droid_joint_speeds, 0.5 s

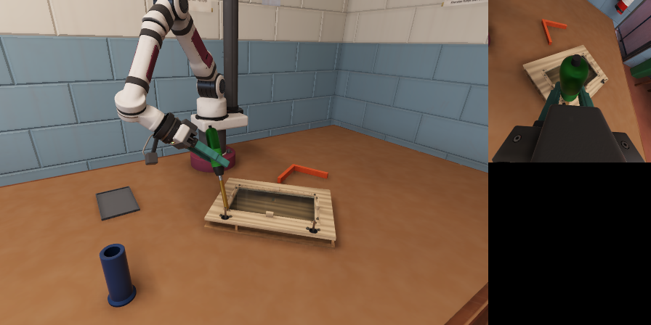R joints 50 38 107 -111 -89 27, 308 -121 147, 23 75 -62, 92 3 38, 31. Camera 873 -397 426, -78 48 -40, 52 86 2

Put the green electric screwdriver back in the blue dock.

[0.01, -0.02, 0.00, 0.00, -0.02, 0.02, 1.00]
